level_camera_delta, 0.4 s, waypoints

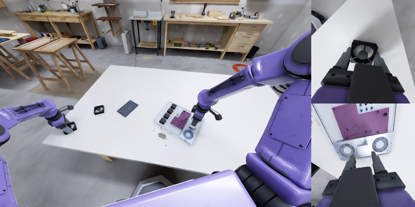R 251 565 347, 0 100 0, 56 0 83, 49. L -584 633 338, 0 100 0, -61 1 79, 68. Base. Camera 654, 0 75 66, 100 0 0

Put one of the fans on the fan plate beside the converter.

R500500500 L501485500500500500496 B500500500
